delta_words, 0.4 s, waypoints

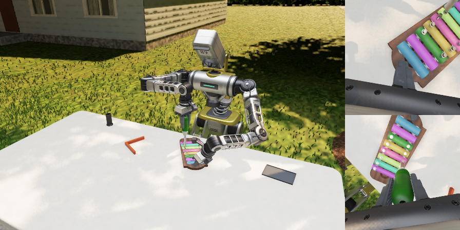R 59 649 1237, 0 100 0, -71 0 -70, 36. L 108 805 1087, -37 84 38, 72 0 69, 0. Base. Camera 835, -1 43 90, 100 2 0

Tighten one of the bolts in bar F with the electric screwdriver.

R near 4 ccw 2 close 10 L down 4 tipaway 0 B500500500
